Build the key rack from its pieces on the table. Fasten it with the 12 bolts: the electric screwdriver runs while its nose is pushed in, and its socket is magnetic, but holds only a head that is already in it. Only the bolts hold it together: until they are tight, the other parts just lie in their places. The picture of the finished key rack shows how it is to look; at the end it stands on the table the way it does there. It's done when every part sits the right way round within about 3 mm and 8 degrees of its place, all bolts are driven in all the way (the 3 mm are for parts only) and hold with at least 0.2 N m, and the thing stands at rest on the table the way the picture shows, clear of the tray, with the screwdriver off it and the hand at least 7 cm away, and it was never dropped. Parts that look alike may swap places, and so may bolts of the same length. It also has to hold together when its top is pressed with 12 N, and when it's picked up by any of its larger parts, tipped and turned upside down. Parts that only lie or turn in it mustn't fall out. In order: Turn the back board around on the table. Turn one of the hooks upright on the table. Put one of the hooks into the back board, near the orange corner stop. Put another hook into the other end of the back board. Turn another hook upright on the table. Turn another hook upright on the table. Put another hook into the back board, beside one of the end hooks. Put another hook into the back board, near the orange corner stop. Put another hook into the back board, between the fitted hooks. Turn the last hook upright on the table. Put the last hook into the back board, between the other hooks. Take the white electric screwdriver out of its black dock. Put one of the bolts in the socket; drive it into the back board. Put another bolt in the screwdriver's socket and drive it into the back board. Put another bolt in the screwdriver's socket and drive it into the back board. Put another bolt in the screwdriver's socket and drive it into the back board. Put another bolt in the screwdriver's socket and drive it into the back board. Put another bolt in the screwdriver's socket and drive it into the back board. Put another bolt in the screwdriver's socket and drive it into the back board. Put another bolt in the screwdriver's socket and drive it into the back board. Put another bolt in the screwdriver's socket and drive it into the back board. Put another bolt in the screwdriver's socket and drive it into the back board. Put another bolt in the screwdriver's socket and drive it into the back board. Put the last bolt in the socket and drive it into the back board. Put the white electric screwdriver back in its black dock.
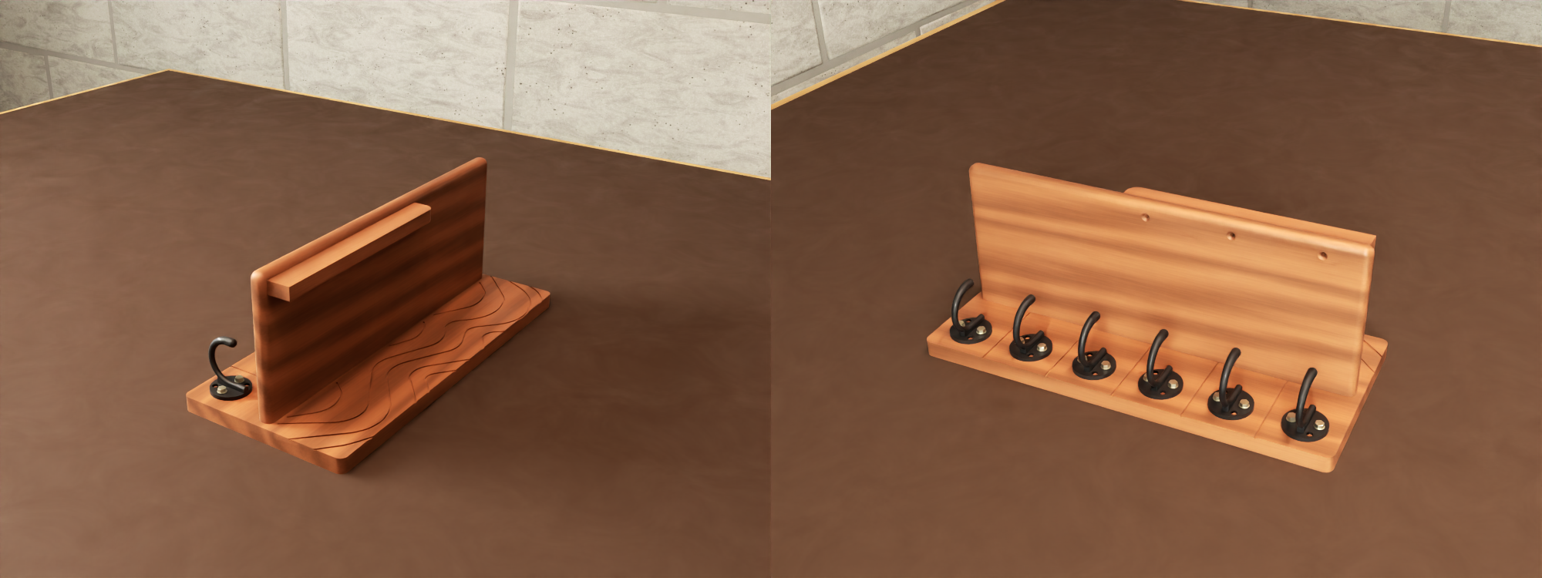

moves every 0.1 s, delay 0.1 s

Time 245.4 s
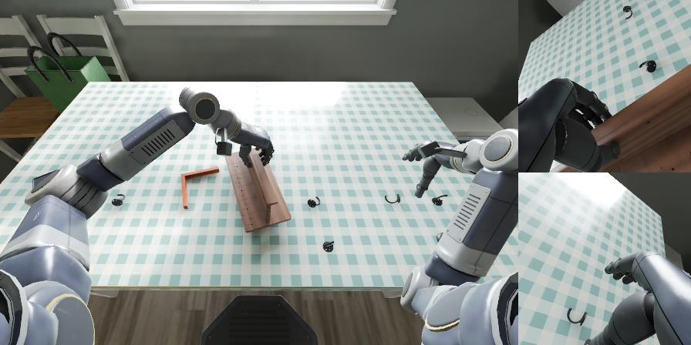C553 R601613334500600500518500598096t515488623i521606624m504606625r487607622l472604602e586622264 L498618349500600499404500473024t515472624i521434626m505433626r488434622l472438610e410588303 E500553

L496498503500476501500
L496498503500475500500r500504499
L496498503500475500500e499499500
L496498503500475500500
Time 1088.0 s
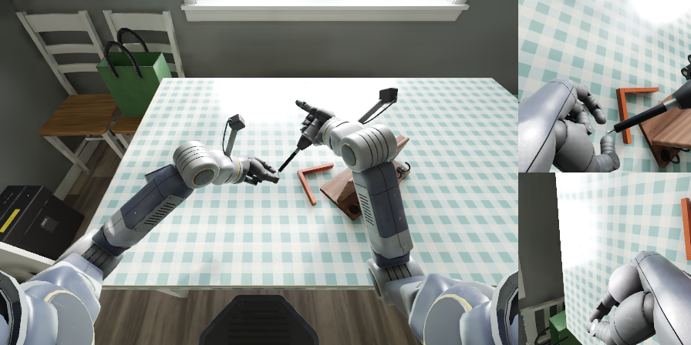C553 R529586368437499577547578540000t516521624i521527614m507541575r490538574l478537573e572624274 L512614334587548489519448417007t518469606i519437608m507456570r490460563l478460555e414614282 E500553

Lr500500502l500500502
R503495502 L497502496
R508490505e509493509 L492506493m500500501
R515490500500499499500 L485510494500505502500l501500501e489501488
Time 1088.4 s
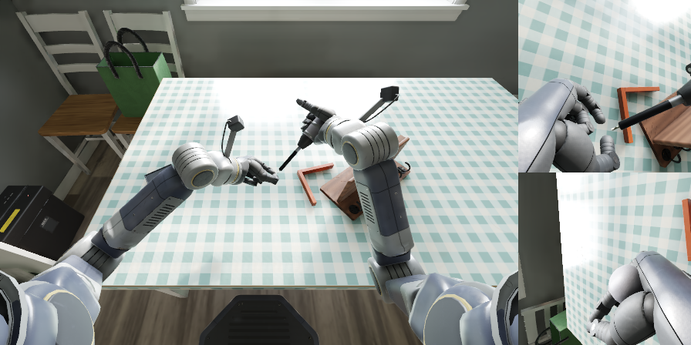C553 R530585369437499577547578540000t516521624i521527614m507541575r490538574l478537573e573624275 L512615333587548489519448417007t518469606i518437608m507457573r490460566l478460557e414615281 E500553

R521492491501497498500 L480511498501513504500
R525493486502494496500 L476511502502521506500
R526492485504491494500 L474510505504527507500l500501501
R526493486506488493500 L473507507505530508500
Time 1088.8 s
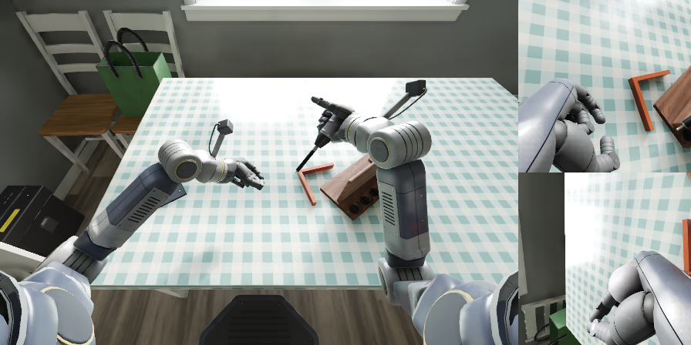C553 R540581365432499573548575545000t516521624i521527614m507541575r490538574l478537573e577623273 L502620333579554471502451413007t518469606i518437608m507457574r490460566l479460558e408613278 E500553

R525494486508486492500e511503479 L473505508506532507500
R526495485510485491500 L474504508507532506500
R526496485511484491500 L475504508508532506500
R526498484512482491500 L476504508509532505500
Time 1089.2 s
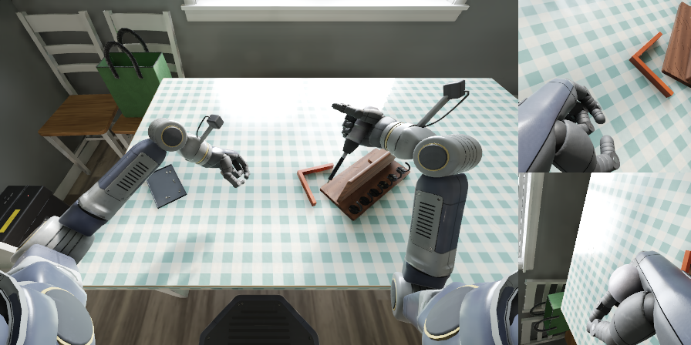C553 R549580359420499559545564562000t516521624i521527614m507541575r490538574l478537573e581625264 L491623335557564448471456415007t518469606i518437608m507457574r490460566l478461559e403604285 E500553

R526500483513482492500 L477506508509532504500e502482520
R526502481514481493500 L477506508509532502500
R526503479515480493500 L478506507510532501500
R528505478516480494500 L479506506510531500500
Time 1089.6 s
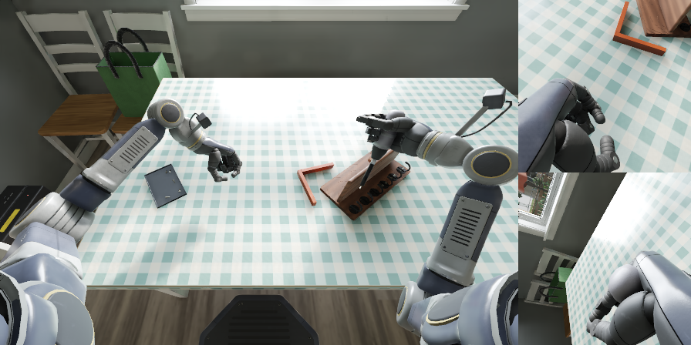C553 R561580350405500532529542586000t516521624i521527614m507541575r490538574l478537573e583626258 L478626340521575437432465436007t518469606i518437608m507457574r490460566l478461559e404596293 E500553

R530507478517480496500m500500496 L478506505510531500500e506486514
R531511481518479497500 L478505504510532498500
R531515485518478498500 L477505504510532497500
R522517494516481499500 L477506505509531496500
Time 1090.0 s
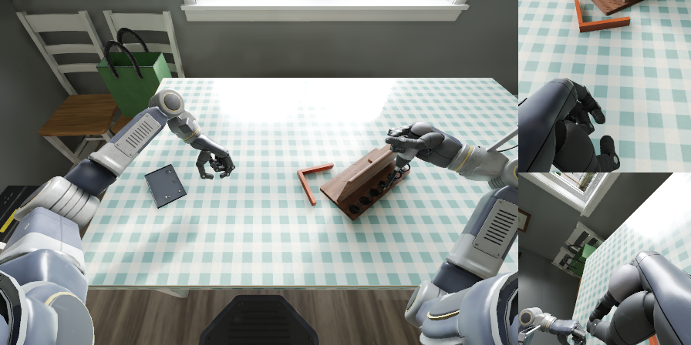C553 R575585341400500503503516599000t516521624i521527614m506541575r490538574l478537573e587624258 L468629343494584446408474470007t518469606i518437608m507457574r490460566l478461559e406591299 E500553

R510517505512486500500 L476506506508531495500
R500519508507492499500 L475507505508532494500e506489510
R496521505 L475507504507532494500
R495522501 L474507503506532493500
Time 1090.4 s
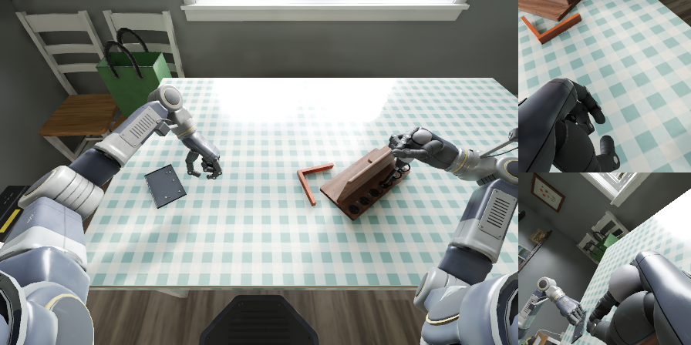C553 R579593342401500485485501599000t516521624i521527614m506541575r490538574l478537573e591620263 L457633346479591463402483513007t518469606i518437608m507457574r490460566l478461559e409587302 E500553

R497520499500500499500e498503497 L474507504505532492500
R499512499 L473507506504531491500
L473507507503531491500
R499500499 L473508506502532491500
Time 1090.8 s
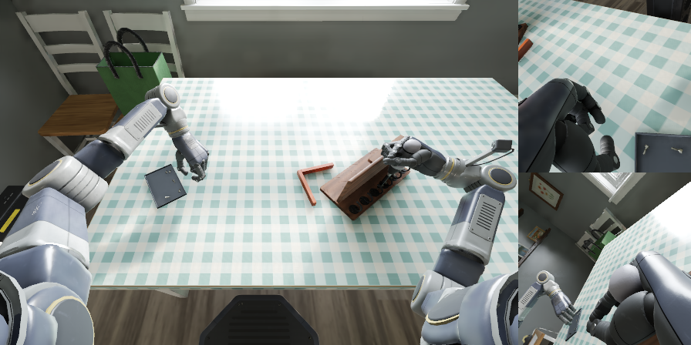C553 R579601342401500485485501599000t516521624i521527614m506541575r490538574l478537573e590621262 L445636349478595480417492556007t518469606i518437608m507457574r490460566l478461559e411584306 E500553

R499499499501500498500 L473510506502532491500
L477513506501528492500e516490512
L482515504499523493500
L488515502499515496500
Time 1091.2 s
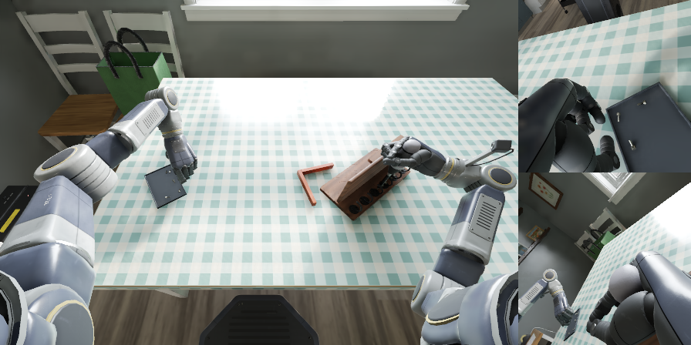C553 R579601342401502485485500599000t516521624i521527614m506541575r490538574l478537573e590621262 L435641353484598490448500586007t518469606i518437608m507457574r490460566l478461559e417580310 E500553

L496515499500506498500
L500510498
hold
L499500499
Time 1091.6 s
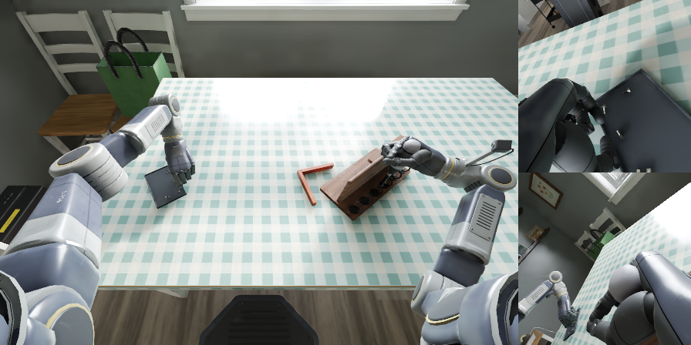C553 R579601342401502485485500599000t516521624i521527614m506541575r490538574l478537573e590621262 L433647353486599491456502590007t518469606i518437608m507457574r490460566l478461559e421581312 E500553

hold
hold
hold
hold
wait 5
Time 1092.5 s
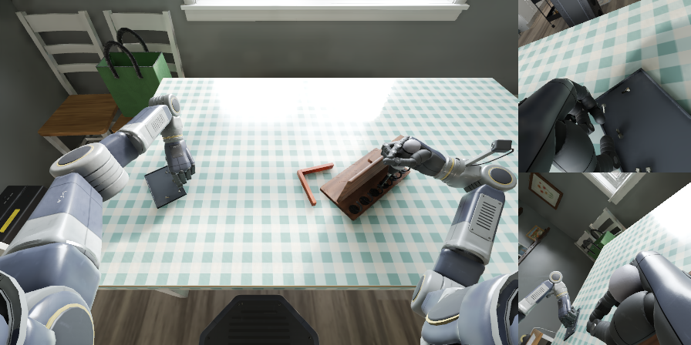C553 R579601342401502485485500599000t516521624i521527614m506541575r490538574l478537573e590621262 L433647354486599491456502590007t518469606i518437608m507457574r490460566l478461559e422581312 E500553

hold
hold
hold
hold
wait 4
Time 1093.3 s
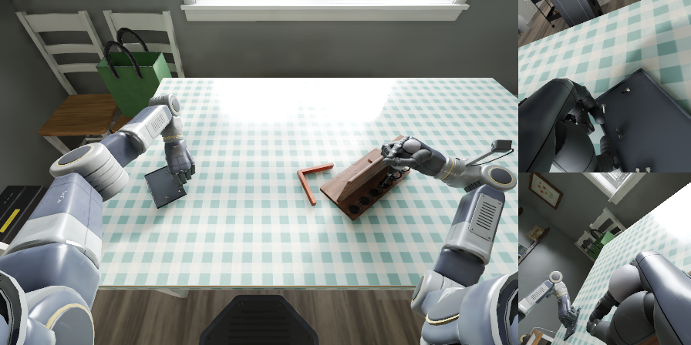C553 R579601342401502485485500599000t516521624i521527614m506541575r490538574l478537573e590621262 L433647354486599491456502590007t518469606i518437608m507457574r490460566l478461559e422581312 E500553

hold
hold
hold
hold
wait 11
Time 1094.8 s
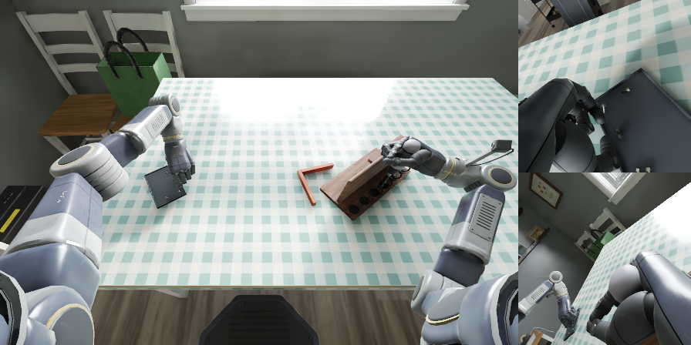C553 R579601342401502485485500599000t516521624i521527614m506541575r490538574l478537573e590621262 L433647354486599491456502590007t518469606i518437608m507457574r490460566l478461559e422581312 E500553

hold
hold
hold
hold
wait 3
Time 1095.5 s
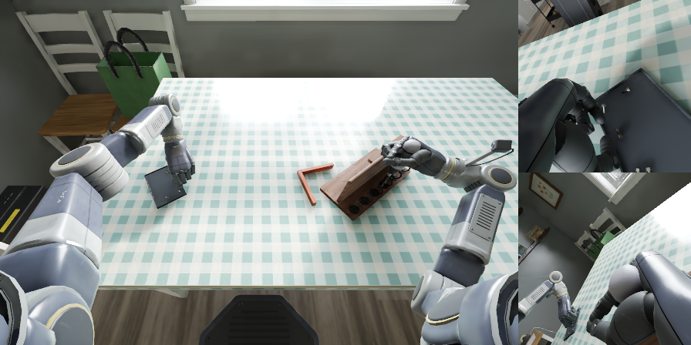C553 R579601342401502485485500599000t516521624i521527614m506541575r490538574l478537573e590621262 L433647354486599491456502590007t518469606i518437608m507457574r490460566l478461559e422581312 E500553

hold
hold
hold
hold
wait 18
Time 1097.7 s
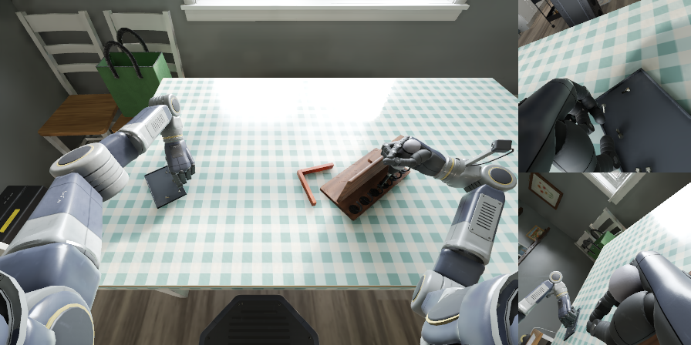C553 R579601342401502485485500599000t516521624i521527614m506541575r490538574l478537573e590621262 L433647354486599491456502590007t518469606i518437608m507457574r490460566l478461559e422581312 E500553

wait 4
L500500498
R499499498 L500501497500497500500
R499500497500500500500 L500502497500496500500
R499501497 L500503498
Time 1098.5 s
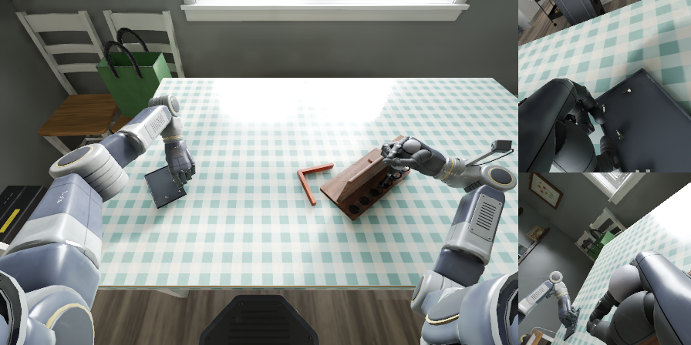C553 R579601342401502485485500599000t516521624i521527614m506541575r490538574l478537573e590621262 L433647353486598490455502589007t518469606i518437608m507457574r490460566l478461559e421581311 E500553

R498502497 L500504498500499500500
R499502496 L500503498
R499502497 L499502498
R498501500 L497503498
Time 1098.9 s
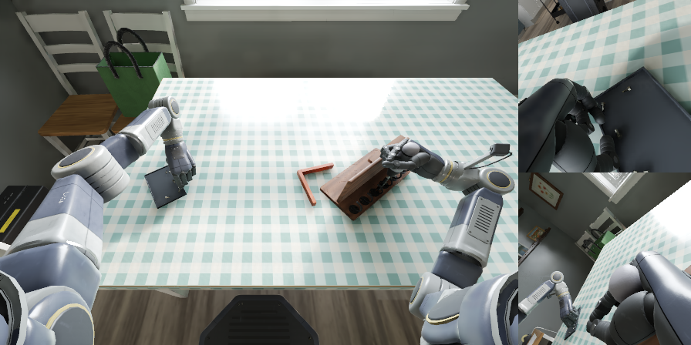C553 R578602341401501485485500599000t516521624i521527614m506541575r490538574l478537573e589622261 L433649353486598490453502588007t518469606i518437608m507457574r490460566l478461559e422582311 E500553

R497501502 L495504497
R499499503 L493503496t500501502
R500498501 L492503495
R500498497 L493503494
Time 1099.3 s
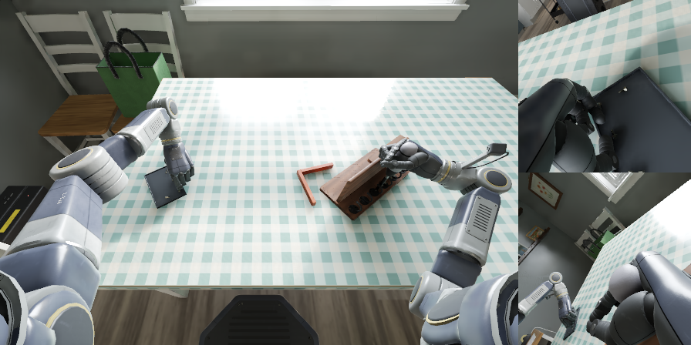C553 R578603342401501485485501599000t516521624i521527614m506541575r490538574l478537573e588621262 L432649353486598490453502588006t517468605i518437608m507457574r490460566l478461559e421582311 E500553

R501498495 L496501494t501501501e493498498
R502499496 L496500493
L496500494
R498499501 L496501494
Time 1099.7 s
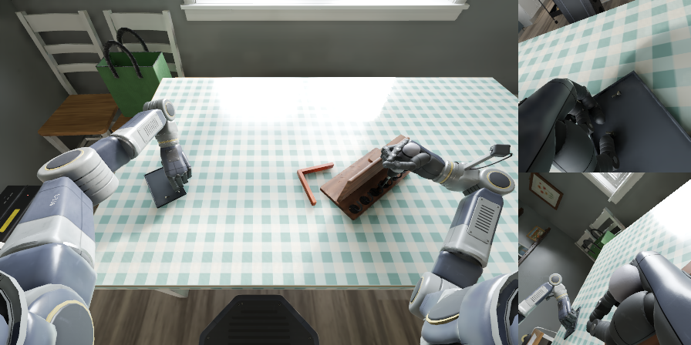C553 R579602341401501485485500599000t516521624i521527614m506541575r490538574l478537573e589622261 L430649351486598490453502588007t517469606i518437608m507457574r490460566l478461559e417582310 E500553

R497499503i503486488 L497501494
R497498501 L498501493
R498498498 L498500494
R499499496i503485487 L499500499
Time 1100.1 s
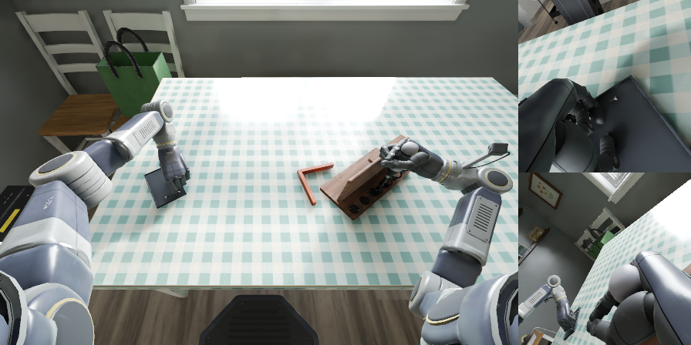C553 R578602342401501485485501599000t516522624i521527614m506541575r490538574l478537573e589621262 L429649349486598490453502588007t517469606i518437608m507457574r490460566l478461559e414582308 E500553

R500499496 L500500503t500499500i500501500
R500499498t509526493 Lt500497499i500503499m500500498r500500498l501500499
R500499501i504484486 Lm500500497r500500497l501500497
R499500500 L499500499i501503499m500500497r500500497
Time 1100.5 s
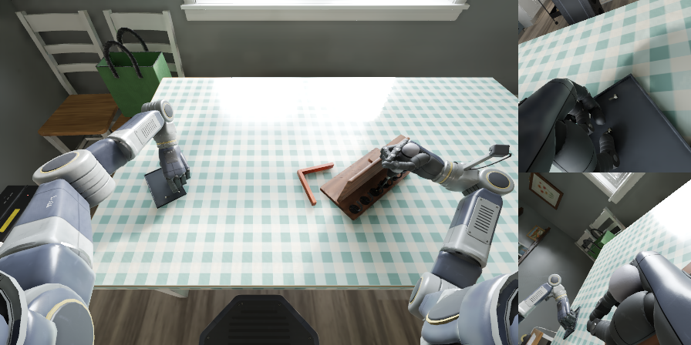C553 R578603341401501485485500599000t516522624i521528615m506541575r490538574l478537573e588622261 L429649350486598490453502588004t518467606i518439607m507457573r490460565l479461558e415582309 E500553

R499500499 L499501499t500498500m500500497r500500497l500500498
Lm500500497r500500497l500500498
L500500499t500502501i500499501m500500504r500500502l500500504
Lt499503502i499499501r500500502
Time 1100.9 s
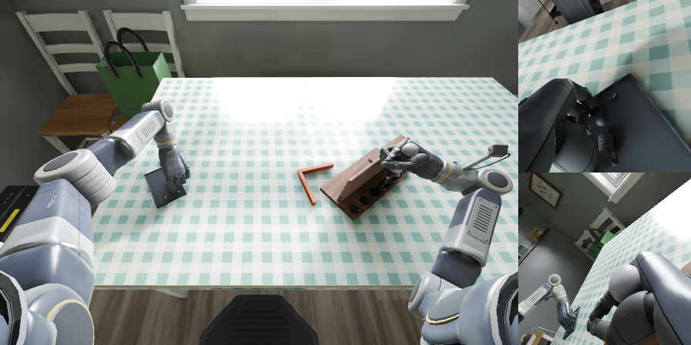C553 R579603341401501485485500599000t516522624i521528615m506541575r490538574l478537573e589622261 L429649350486598490452502588001t518465605i519441607m507457569r490460562l479460555e416582309 E500553

Lr500500502
Lt499503502i499499501r500500502l500500501
hold
R499499499 Lt500503502
Li500499500
Lt500503502
hold
Lt499504502
hold
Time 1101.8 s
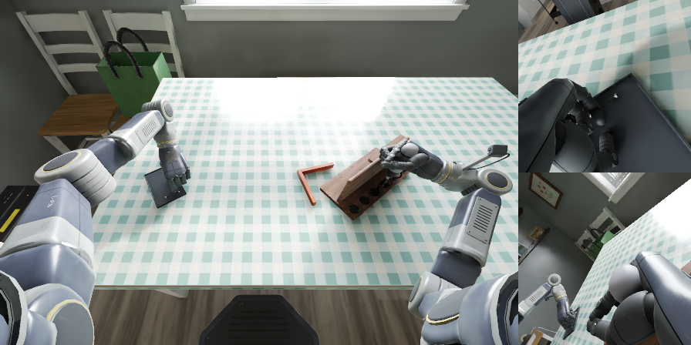C553 R578603341401501485485500599000t516522624i521528614m506541575r490538574l478537573e588622262 L429649350486598490453502588004t518467606i518439608m507457574r490460566l478461560e416582309 E500553

hold
hold
Rt508526493
Lt499502501
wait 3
Lt500501501i500501500
Lt500498500i500503499m500500498r500499498l501500498
Lt500498499m500500497r500500497
Lm500500497r500500497l501500497
Lt500501501i500498501m499500502r500500502l500500501
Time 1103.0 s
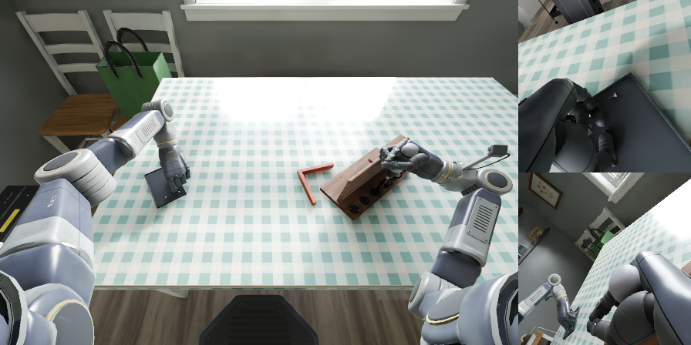C553 R578603341401501485485500599000t515522624i521527614m506541575r490538574l478537573e588622261 L429649350486598490452502588002t517466605i518441607m507457572r490460564l479461558e416582309 E500553

Lt500502502m499500502r500500502
Lt500503502m500500502r500500502
Li499498501m500500501r500500501
Lt500503502
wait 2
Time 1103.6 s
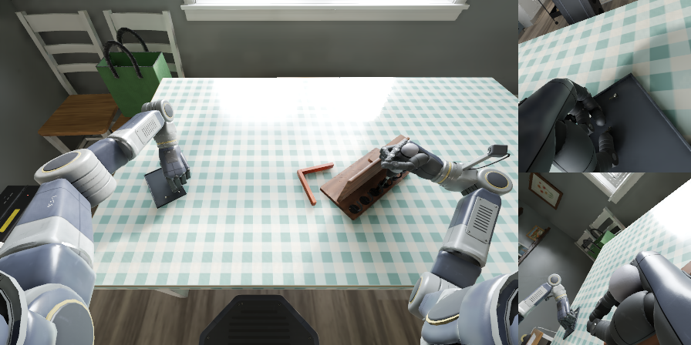C553 R578603341401501485485500599000t515522624i521527614m506541575r490538574l478537573e588622262 L429649350486598490453502588003t518466606i518439608m506457574r490460566l479461559e416582309 E500553

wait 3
Lt500503502
hold
Li500499500
R499500499
R499501499
R500502499 Lt499503502i500501500
R500504499
R500505499
R500506500
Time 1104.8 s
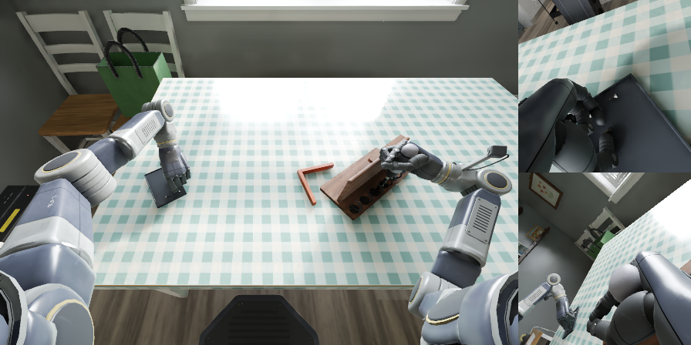C553 R579604341401501485485500599000t515522624i521527614m506541575r490538574l478537573e589622262 L429649350486598490453502588004t517467606i518439608m506457574r490460566l479461559e416582309 E500553

R500505500 Lt500503502
R500504500
R500504500
Ri503485486m500500496
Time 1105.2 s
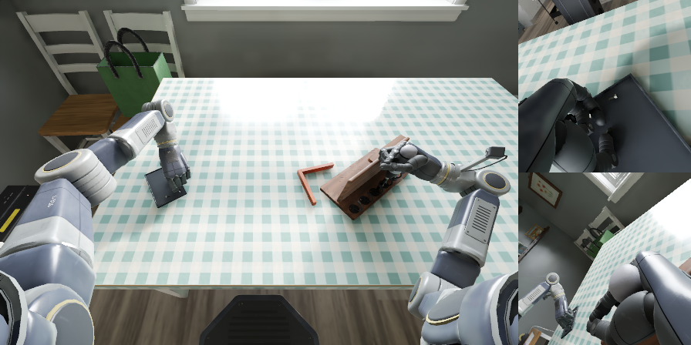C553 R579605341401502485485500599000t515522624i521527614m507541575r490538574l478537573e589622262 L429649351486598490453502588004t517467606i518439608m506457574r490460566l479461559e416582310 E500553

R501504500
Lt501503502
R501504499
hold
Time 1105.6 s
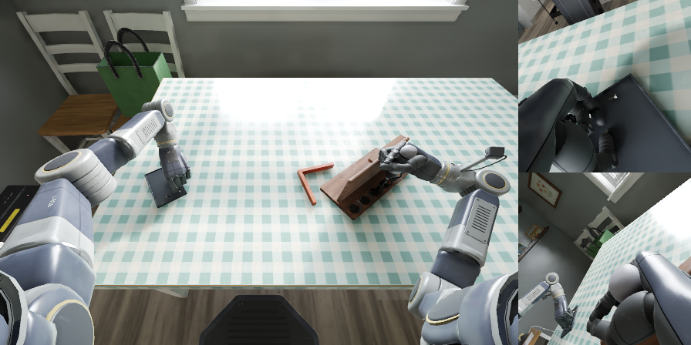C553 R579605342401502485485500599000t515522624i521527614m507541575r490538574l478537573e589622262 L429649351486599490453502588004t517467606i518439608m506457574r490460566l479461559e416582310 E500553

hold
R501504500
R500504500 Lt501503501
hold
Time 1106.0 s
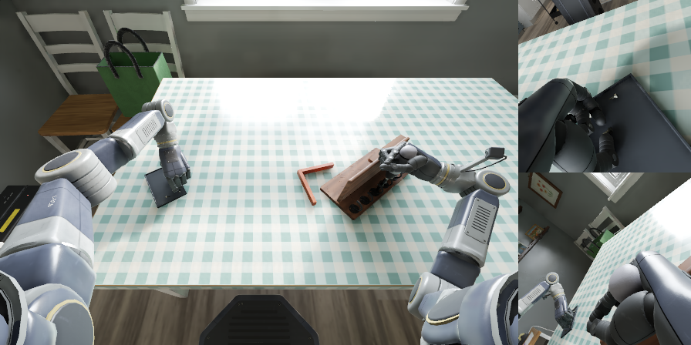C553 R579605341401502485485500599000t515522624i521527614m507541575r490538574l478537573e589622262 L430649351486599490453502588004t517467606i518439608m506457574r490460566l479461559e416582310 E500553

hold
Rt509527492 Lt500502501
R501504499
hold
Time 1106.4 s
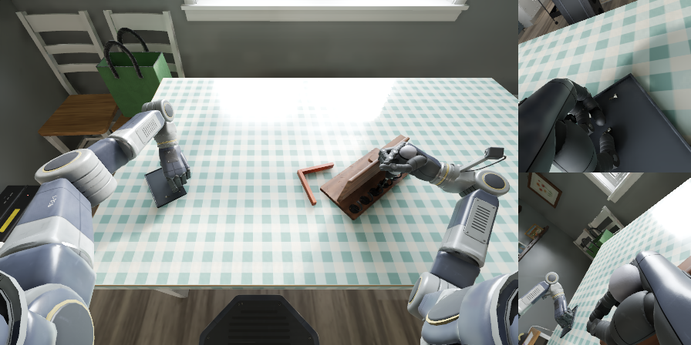C553 R579605341401502485485500599000t515522624i521527614m507541575r490538574l478537573e589622262 L429649351486598490453502588005t518467606i518439608m506457574r490460566l479461559e416582310 E500553

Lt500501500
R501504500
hold
Lt499498500i500504500
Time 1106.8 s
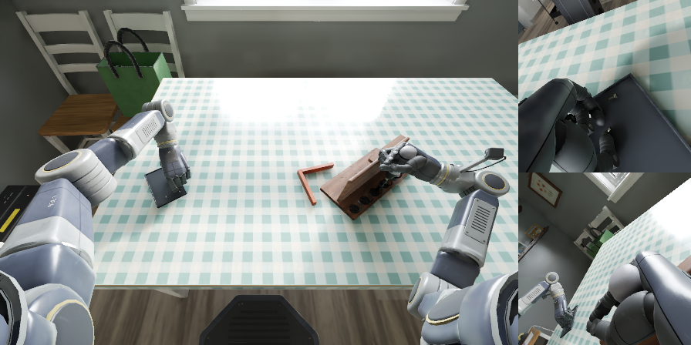C553 R579605341401502485485500599000t516522624i521527614m507541575r490538574l478537573e589622262 L429649351486598490453502588005t518467606i518439608m506457574r490460566l479461559e416582310 E500553

R501504500 Lt500496501i501505500
Li501505500
Lt500497501i501505500
Li500505500
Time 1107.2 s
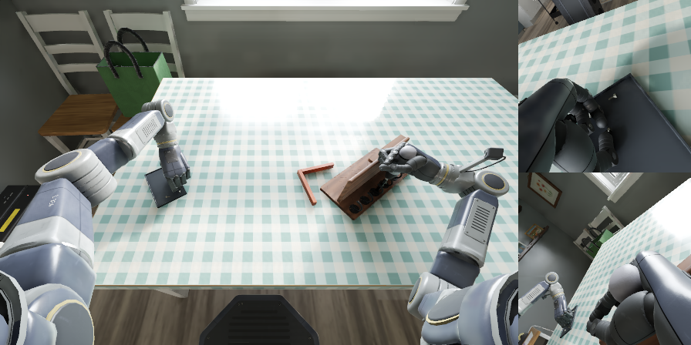C553 R579605341401502485485500599000t516522624i521527614m507541575r490538574l478537573e589622262 L429649351486598490453502588000t518465606i519444608m506457574r490460566l479461559e417582310 E500553

Lt500498501i500504500
Lt500498500
Lt500497500
Lt499499501
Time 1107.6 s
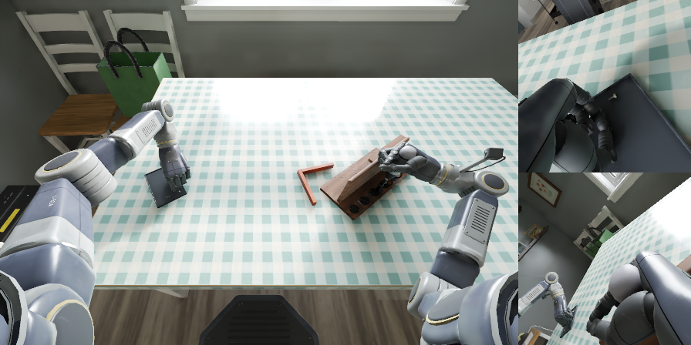C553 R579606341401502485485500599000t516522624i521527614m507541575r490538574l478537573e589622262 L429649351486598490453502588000t518462606i519448608m506457574r490460566l479461559e416582309 E500553

R501501499499499500500 Lt500499499i501502498m500500499
R500498499500498500500 Lt500498499i501504498m500500497r500500497l500500497
R501497499500497501500 L500498499
R502497498500496501500 L500495499m500500497r500500497
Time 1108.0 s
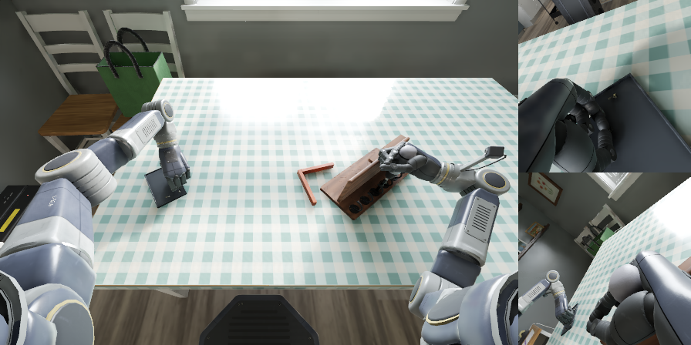C553 R578605341401502483483500599000t516522624i521527614m507541575r490538574l478537573e589621262 L429649351486598490453502588000t518462606i520448608m506457573r490460565l479461559e416582309 E500553

R501497498 L500492499m500500497r500500497l501499498
R501496499 L501490498m500500497l501499498
R500495499 L500489498m500500497r500499498l500499498
R500494499 L500489497m500499498
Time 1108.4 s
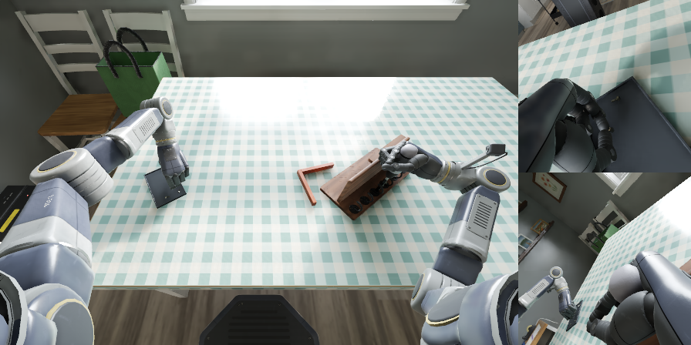C553 R579604340402501480480501598000t515522624i521527614m506541575r490538574l478537573e590620263 L429646350486598490453502588000t518462606i520449608m506457569r490460561l479460555e414581308 E500553

L499492498r500499499l500500499
R499498499 L499497499r500499499
R499499499 Lm500500499
hold
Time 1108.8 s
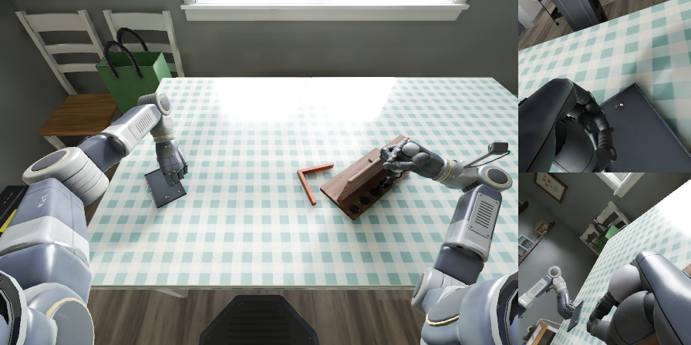C553 R579603340402501480480500598000t515522624i521527614m506541575r490538574l478537573e590620263 L429643350486598490453502588000t518462606i520449608m506456567r490459559l478459554e413580308 E500553

hold
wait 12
Lt501497498
hold
hold
